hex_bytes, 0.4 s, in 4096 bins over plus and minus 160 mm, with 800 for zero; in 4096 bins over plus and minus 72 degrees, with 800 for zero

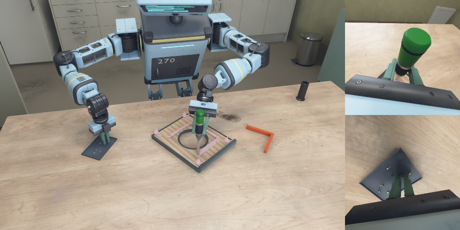R -319 857 945, 0 100 0, 73 0 68, 9. L 97 710 831, -21 56 -80, -97 0 26, 31. Base. Camera 876, -1 60 80, 100 1 0

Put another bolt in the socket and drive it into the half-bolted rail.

80380D827800800800E997E680B81B800800800FFF800800800
